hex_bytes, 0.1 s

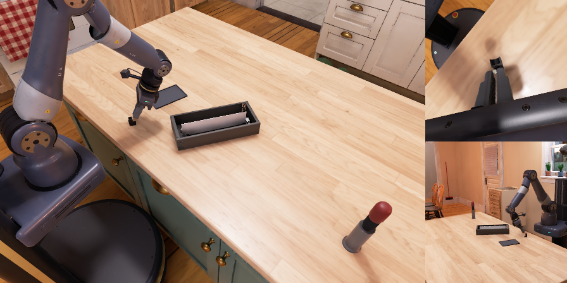R -278 699 778, -47 87 -11, -22 0 97, 6. Base. Camera 748, 0 74 68, 100 0 0

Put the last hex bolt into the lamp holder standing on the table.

7F9804820800800800F1C800800800
